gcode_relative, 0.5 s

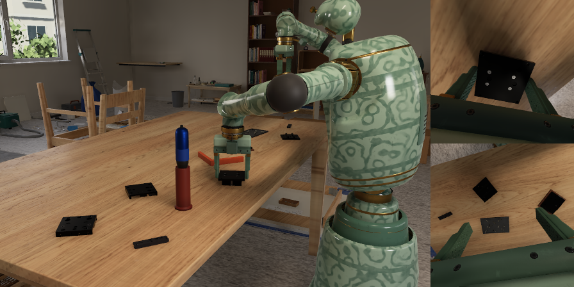R 417 -227 296, -1 0 -100, 0 100 0, 110. L 380 376 32, 0 0 -100, -92 -38 0, 79. Base. Camera -105 1426 427, 44 -86 -25, -89 -46 0

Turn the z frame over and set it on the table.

T2 G91 G1 X0.7 Y-2.9 Z47.2 A-0.5 B-0.1 C0.3 S69.4
